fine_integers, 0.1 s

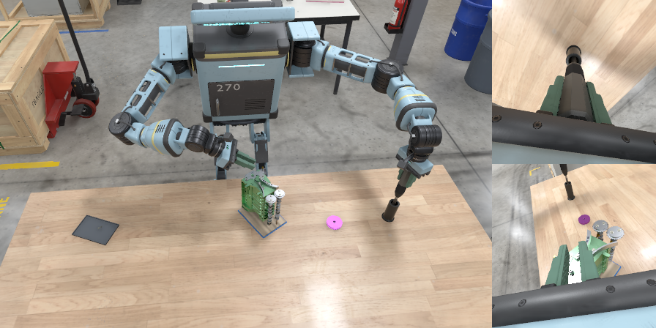R 456 7 271, 14 85 -50, 99 -17 0, 16. L 538 542 221, 0 0 -100, -94 -34 0, 31. Base. Camera 1338 -83 1191, -69 6 -72, 9 100 0
45556,724,27064,-17391,-14614,-9997,1564,53769,54166,22146,25723,-17989,-58,3069,0,0,0

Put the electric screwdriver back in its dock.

45548,683,27127,-17366,-14600,-10029,1564,53813,54149,19760,25729,-17989,-36,0,1,0,0
